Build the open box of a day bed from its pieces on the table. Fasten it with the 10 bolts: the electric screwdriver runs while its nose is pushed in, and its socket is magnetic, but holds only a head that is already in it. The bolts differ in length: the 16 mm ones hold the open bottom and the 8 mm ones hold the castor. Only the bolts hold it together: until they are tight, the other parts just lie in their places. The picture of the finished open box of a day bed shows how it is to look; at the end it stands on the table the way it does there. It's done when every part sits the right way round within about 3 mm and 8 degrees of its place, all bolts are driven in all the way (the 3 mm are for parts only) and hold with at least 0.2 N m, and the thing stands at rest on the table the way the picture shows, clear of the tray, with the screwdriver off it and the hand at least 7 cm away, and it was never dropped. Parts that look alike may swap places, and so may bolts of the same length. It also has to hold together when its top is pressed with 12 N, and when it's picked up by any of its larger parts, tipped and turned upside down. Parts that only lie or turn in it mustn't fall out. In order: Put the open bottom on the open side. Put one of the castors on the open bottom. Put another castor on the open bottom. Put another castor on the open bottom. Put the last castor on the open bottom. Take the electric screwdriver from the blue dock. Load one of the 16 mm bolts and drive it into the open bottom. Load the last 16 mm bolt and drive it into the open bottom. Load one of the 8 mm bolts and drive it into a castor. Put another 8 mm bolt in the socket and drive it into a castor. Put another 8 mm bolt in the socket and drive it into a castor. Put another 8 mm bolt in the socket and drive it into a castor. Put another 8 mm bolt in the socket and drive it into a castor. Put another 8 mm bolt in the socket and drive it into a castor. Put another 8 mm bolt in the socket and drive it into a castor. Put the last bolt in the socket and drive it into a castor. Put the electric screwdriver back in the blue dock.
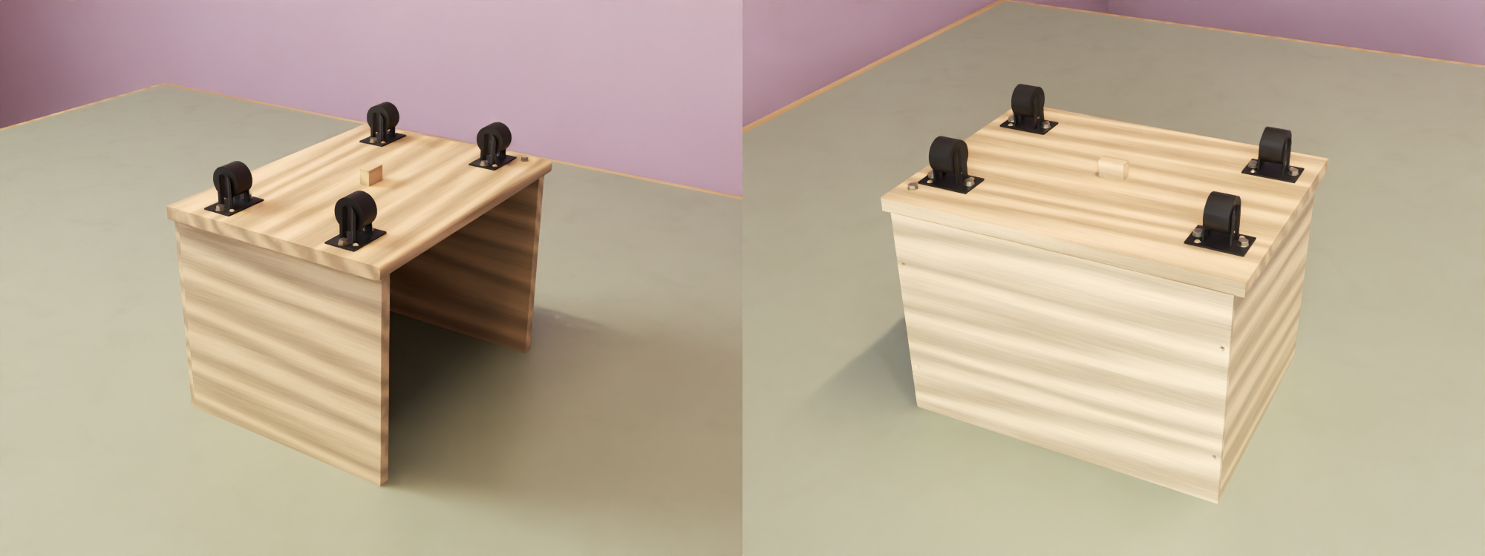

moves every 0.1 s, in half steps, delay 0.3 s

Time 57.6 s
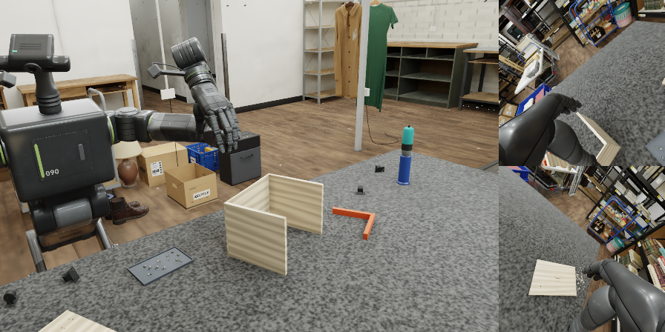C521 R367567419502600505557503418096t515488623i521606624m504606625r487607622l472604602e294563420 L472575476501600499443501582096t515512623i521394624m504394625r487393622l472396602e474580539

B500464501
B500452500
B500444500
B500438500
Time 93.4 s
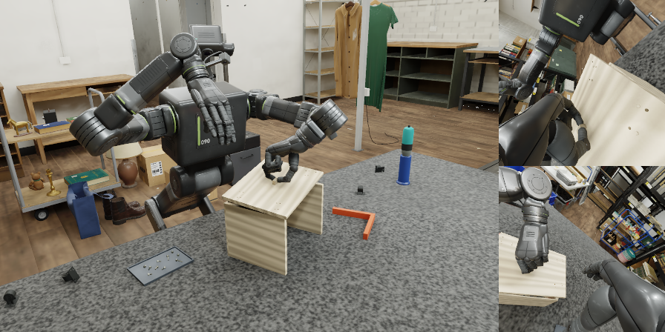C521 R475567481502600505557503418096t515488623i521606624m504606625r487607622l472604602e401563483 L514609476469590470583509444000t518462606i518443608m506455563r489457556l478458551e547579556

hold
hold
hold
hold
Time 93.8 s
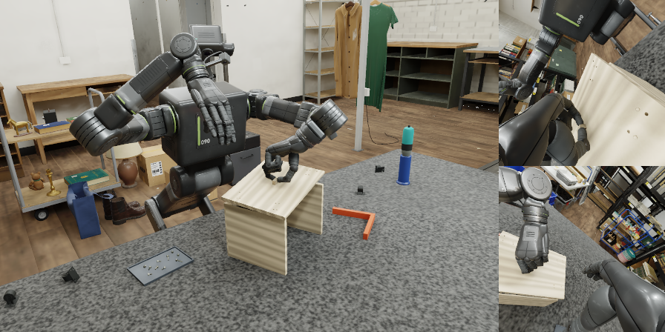C521 R475567481502600505557503418096t515488623i521606624m504606625r487607622l472604602e401563483 L514609476469590470583509444000t517462606i519443608m506455563r489457556l478458551e547579556

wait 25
Li502507495
hold
hold
Lt500493496
L501498504
L501502504i500507496
L501506504
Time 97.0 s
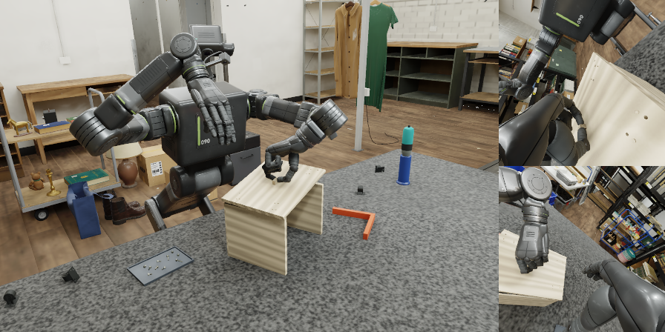C521 R475567481502600505557503418096t515488623i521606624m504606625r487607622l472604602e401563483 L514609476469590470583509444000t517462606i520443607m506455563r489457556l478458551e547579556

L500510502
L500510502
L498510502
L499508504
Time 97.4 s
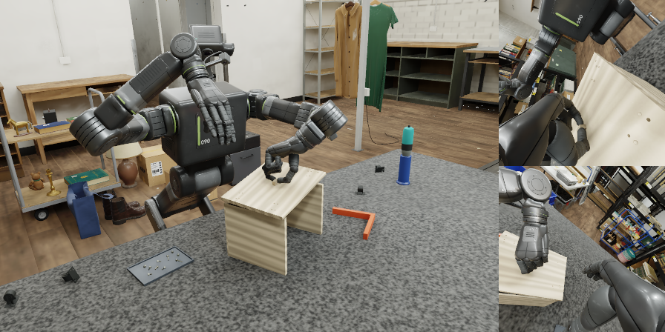C521 R475567481502600505557503418096t515488623i521606624m504606625r487607622l472604602e401563483 L514610476469590470582509444000t517462606i519443608m506455563r489457556l478458551e547579556

L501506504
L501502504
L501500504
L499500504
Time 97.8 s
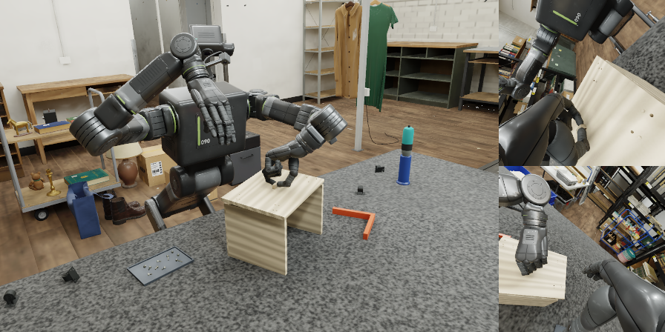C521 R475567481502600505557503418096t515488623i521606624m504606625r487607622l472604602e401563483 L514612476469590470582509444000t517462606i519443608m506455563r489457556l478458551e547581556

L501502504
L500502502
L500502502
L501502504
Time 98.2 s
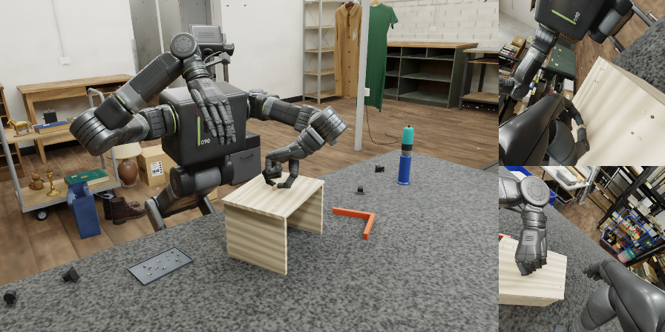C521 R475567481502600505557503418096t515488623i521606624m504606625r487607622l472604602e401563483 L514613476469590469583509444000t517462606i518443608m506455563r489457556l478458551e547582556

hold
hold
Lt502493497
L500500502
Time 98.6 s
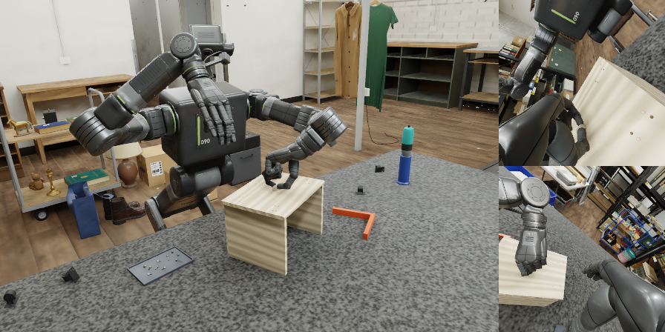C521 R475567481502600505557503418096t515488623i521606624m504606625r487607622l472604602e401563483 L514614476469590469583509444000t517462606i518443608m506455563r489457556l478458551e547582556

hold
hold
hold
hold
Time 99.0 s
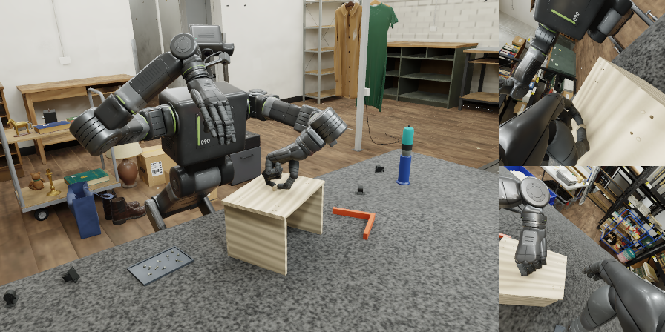C521 R475567481502600505557503418096t515488623i521606624m504606625r487607622l472604602e401563483 L514614476469590469583509444000t517462606i518443608m506455563r489457556l478458551e547582556

Le463560484
hold
hold
hold
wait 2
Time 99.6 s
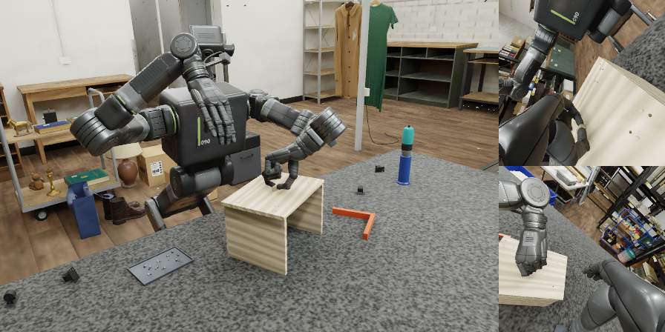C521 R475567481502600505557503418096t515488623i521606624m504606625r487607622l472604602e401563483 L513614476469590469582509444000t517462606i519443607m506455563r489457556l478458551e544588555

L501500504
hold
hold
hold
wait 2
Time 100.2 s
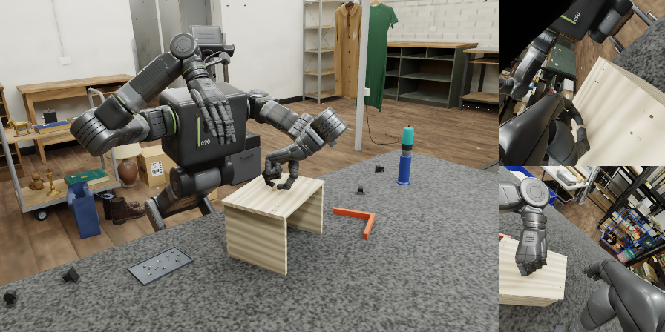C521 R475567481502600505557503418096t515488623i521606624m504606625r487607622l472604602e401563483 L514614476469590469583509444000t517462606i519443607m506455563r489457556l478458551e543589554

L501494504
L501486504
L501476504e500478500
L499470504
L501476504t501492496
Li502507496
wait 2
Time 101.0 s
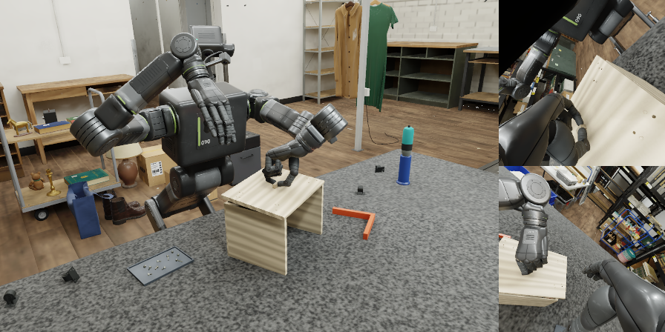C521 R475567481502600505557503418096t515488623i521606624m504606625r487607622l472604602e401563483 L514611476469590470583509444000t518462607i519444607m506455563r489457556l478458551e543587554

hold
L499496504i500507496
hold
hold
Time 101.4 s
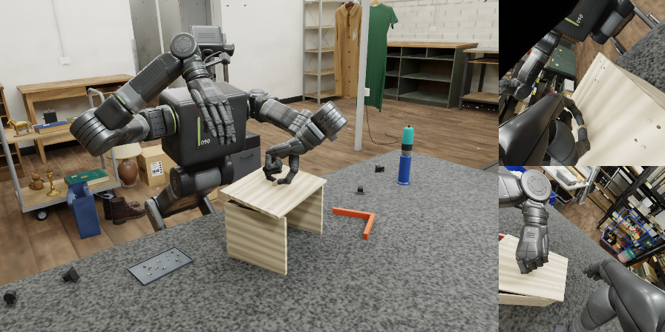C521 R475567481502600505557503418096t515488623i521606624m504606625r487607622l472604602e401563483 L514610476469590470582509444000t518462607i520444607m506455563r489457556l478458551e543586554

Lt501491495
hold
hold
hold
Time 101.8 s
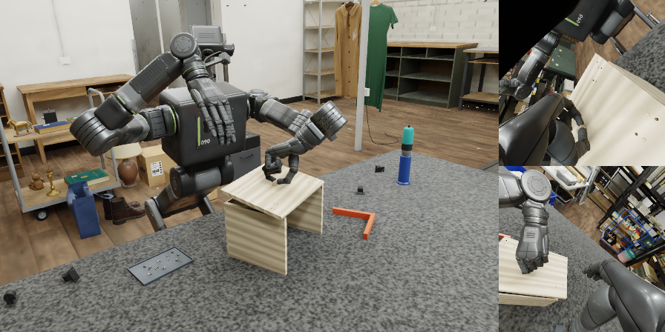C521 R475567481502600505557503418096t515488623i521606624m504606625r487607622l472604602e401563483 L514610476469590470582509444000t518462607i519444608m506455563r489457556l478458551e543586554

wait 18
Lt501491494
hold
hold
hold
hold
hold
Li501507496
hold
hold
hold
hold
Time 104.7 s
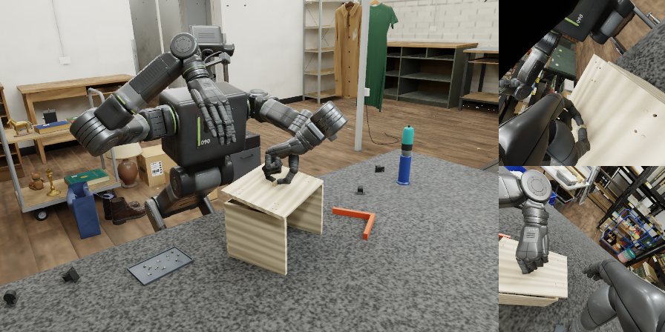C521 R475567481502600505557503418096t515488623i521606624m504606625r487607622l472604602e401563483 L514610476469590470582509444000t518462607i519444608m506455563r489457556l478458551e543586554

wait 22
L501498506i501506497
L501502506
L504506507
L504506507
L504508507
L502506508500502500500
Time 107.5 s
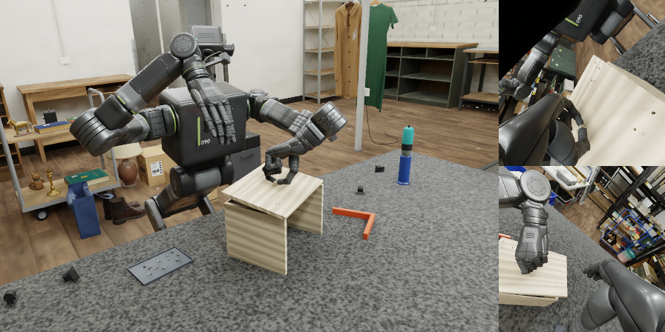C521 R475567481502600505557503418096t515488623i521606624m504606625r487607622l472604602e401563483 L514610476469590470582509444000t518462607i519444608m506455563r489457556l478458551e543586554

L502506508
L501502506t501491494
L501502506
L501502504i502507496
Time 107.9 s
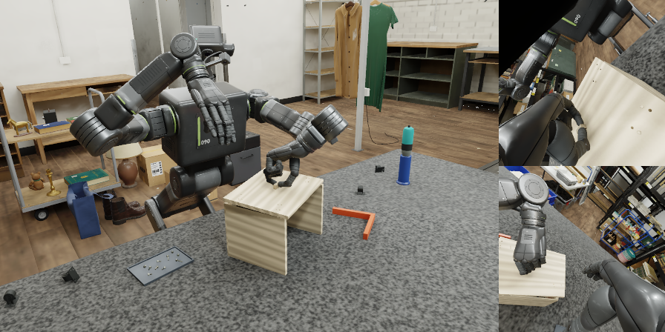C521 R475567481502600505557503418096t515488623i521606624m504606625r487607622l472604602e401563483 L514612477469590470582509444000t518462607i518444608m506455563r489457556l478458551e544588555

L501502504
L501502504
L501502504
hold
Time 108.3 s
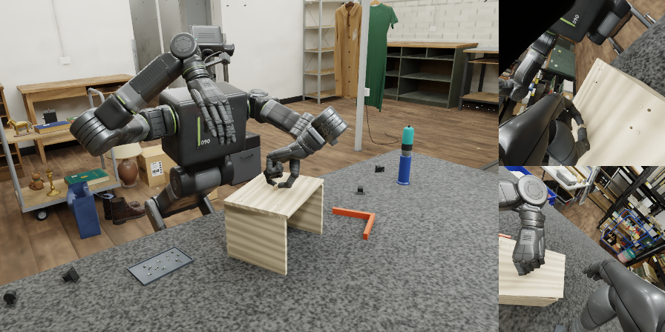C521 R475567481502600505557503418096t515488623i521606624m504606625r487607622l472604602e401563483 L515613477469590470582509443000t518462606i519443608m506455563r489457556l478458551e544589555

hold
L501500504
hold
hold
hold
Lt501492495
hold
hold
Li500508495
Le467526489
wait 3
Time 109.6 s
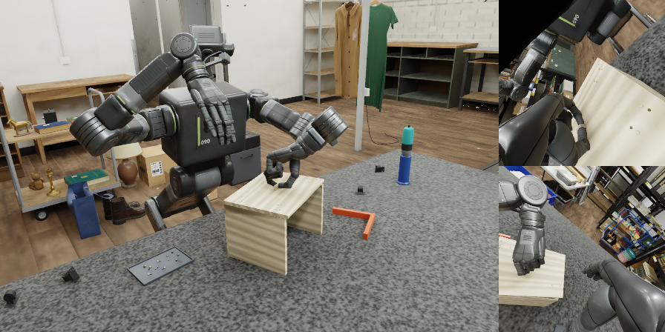C521 R475567481502600505557503418096t515488623i521606624m504606625r487607622l472604602e401563483 L515614477469590470582509444000t518462606i519443608m506455563r489457556l478458551e544589555

hold
Lt502491496
hold
hold
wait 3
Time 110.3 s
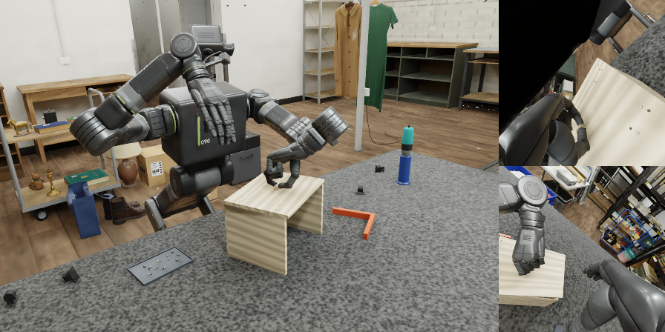C521 R475567481502600505557503418096t515488623i521606624m504606625r487607622l472604602e401563483 L515614477469590470582509443000t517462606i518443608m506455563r489457556l478458551e540593554

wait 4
Lt502492496
L501498504
hold
L503498503
L505498503
hold
L505500505
L505498505
hold
L505500503
hold
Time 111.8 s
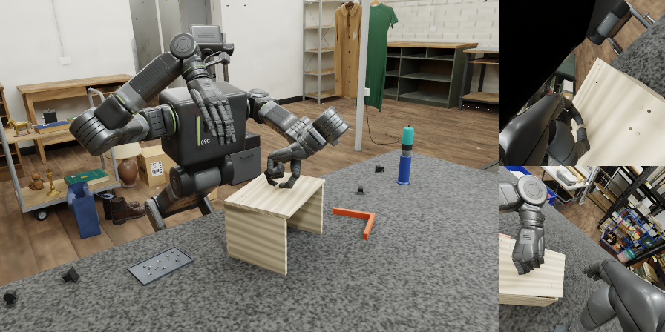C521 R475567481502600505557503418096t515488623i521606624m504606625r487607622l472604602e401563483 L515614477469590470582509443000t517462606i518443608m506455563r489457556l478458551e540592554

hold
L501498504
hold
L499500504
L498500502
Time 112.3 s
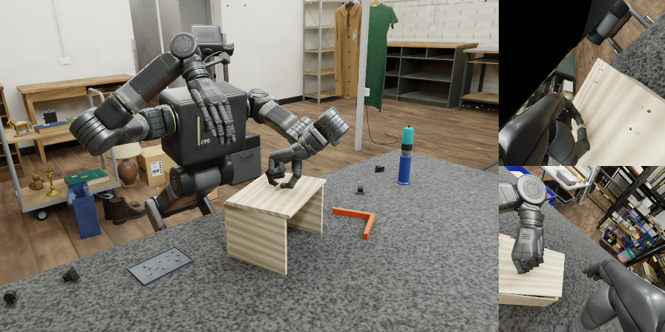C521 R475567481502600505557503418096t515488623i521606624m504606625r487607622l472604602e401563483 L516614477469590470582509443000t517462606i518443608m506455563r489457556l478458551e541592554

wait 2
L498500500
L496498501t502492497
Li502508495
L495500503
L495500503
L495500503
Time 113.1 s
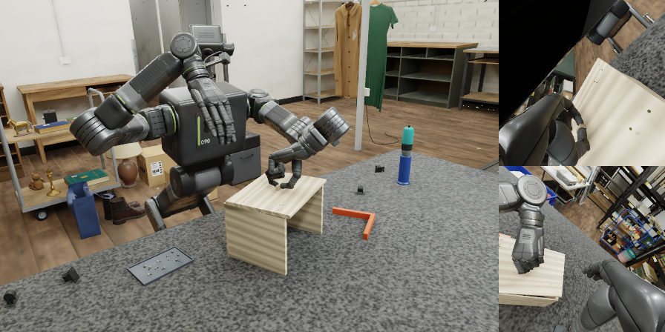C521 R475567481502600505557503418096t515488623i521606624m504606625r487607622l472604602e401563483 L516614477469590470582509444000t518462606i518443608m506455563r489457556l478458551e541592554

hold
L495498503t501492496i501508495
L495498503
L495500503
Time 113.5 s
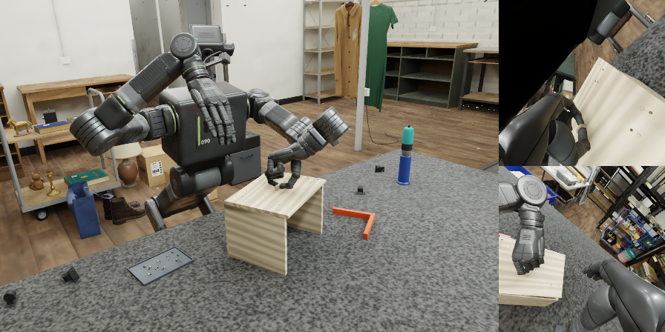C521 R475567481502600505557503418096t515488623i521606624m504606625r487607622l472604602e401563483 L515614477469590470582509444000t518462606i519444608m506455563r489457556l478458551e540592554

L495500503
hold
hold
hold
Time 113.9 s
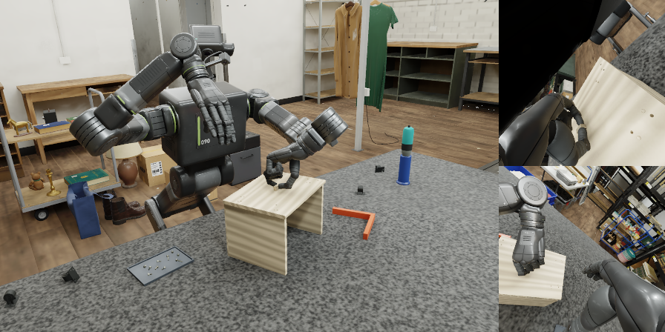C521 R475567481502600505557503418096t515488623i521606624m504606625r487607622l472604602e401563483 L514614477469590470582509443000t518462606i519444608m506455563r489457556l478458551e540593554

L501498504
hold
hold
L503498503
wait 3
Li500506497e482512494
hold
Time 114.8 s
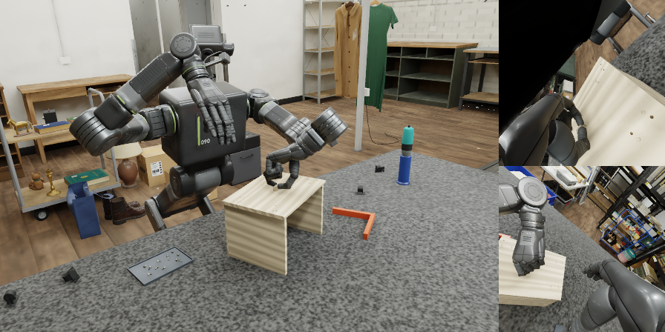C521 R475567481502600505557503418096t515488623i521606624m504606625r487607622l472604602e401563483 L514614477469590470582509443000t518461606i519445607m506455563r490457556l478458551e540593554

Lt500493497
Li501506497
hold
hold
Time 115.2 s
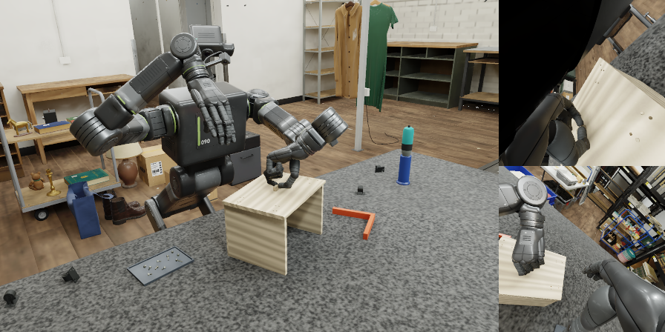C521 R475567481502600505557503418096t515488623i521606624m504606625r487607622l472604602e401563483 L515614478469590470582510443000t518461605i519445607m506455563r490457556l478458551e538594553

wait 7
L498502500t500494497i501506497
Lt500498499i500502499
Lt500501500i500499500
hold
L498500502t500502500i500498500
Lt500503500i500497500
L501496504498500500500t500505500i499495500m500500501
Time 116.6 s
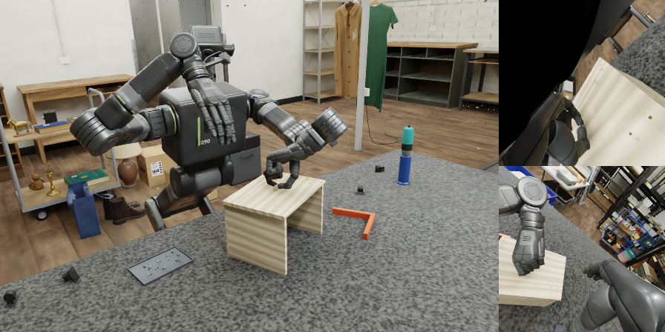C521 R475567481502600505557503418096t515488623i521606624m504606625r487607622l472604602e401563483 L514614477469590470582509443000t518461606i519444607m506455563r489457556l478458551e538594553

Lt500508502i499494500m500501505r500502505l500502504
L501498504m500501506r500501505l500501504
Lt500504500m500500506r500501505l500501505
Lm500500506r500501505l500501505
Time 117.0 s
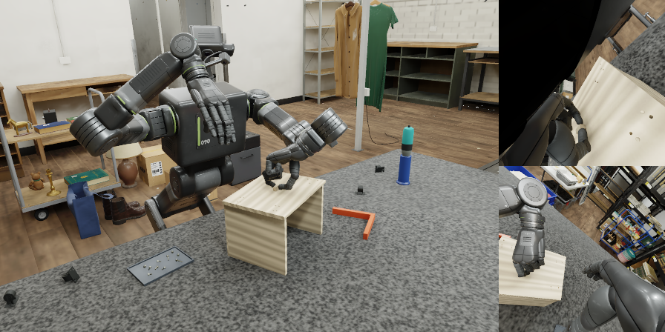C521 R475567481502600505557503418096t515488623i521606624m504606625r487607622l472604602e401563483 L514614477469590470582509443003t518465606i518440607m506455563r489457556l478458551e538595553

L501490504t500502500m500501505r500501505
L501478504i500499500r501501504
L500460502m500500502l501500501e505462497
L498448502
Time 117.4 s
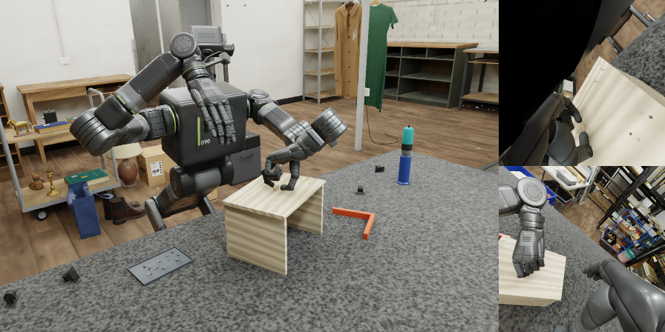C521 R475567481502600505557503418096t515488623i521606624m504606625r487607622l472604602e401563483 L514614477469590469582509443009t518470606i518436607m506456571r490459563l478461558e538595553

L501448504l500500501e508450498
L501460504
L502476502
Lt500499500
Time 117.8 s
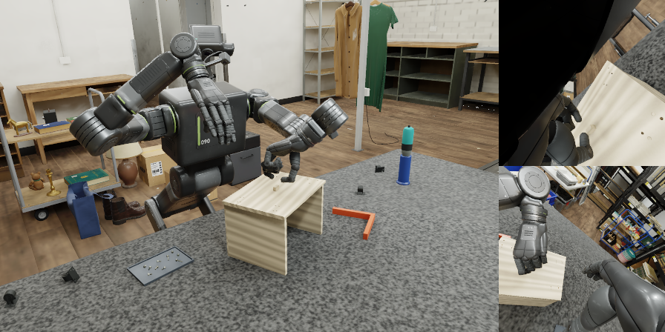C521 R475567481502600505557503418096t515488623i521606624m504606625r487607622l472604602e401563483 L514607477469590469582509443011t518471607i518435607m506456574r490460566l479461559e539590553

hold
hold
hold
hold
